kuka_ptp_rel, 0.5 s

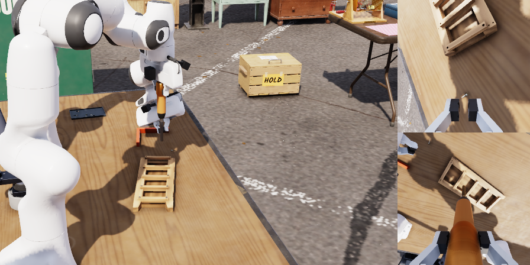R joints 33 5 14 114 -2 61 28, 456 59 324, 1 1 -100, 34 -94 0, 34. L joints -25 19 29 141 61 39 -6, 501 249 88, -1 -67 -74, -72 52 -46, 10. Camera 110 -1511 940, 26 86 -43, 96 -28 2

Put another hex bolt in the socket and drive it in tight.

R: PTP_REL {A1 -0.03, A2 -0.09, A3 -0.01, A4 0.11, A5 0.07, A6 -0.08, A7 -0.19}
R: GRIP(0.0)
L: PTP_REL {A1 17.09, A2 2.09, A3 -9.27, A4 -1.34, A5 -29.47, A6 -16.70, A7 8.64}
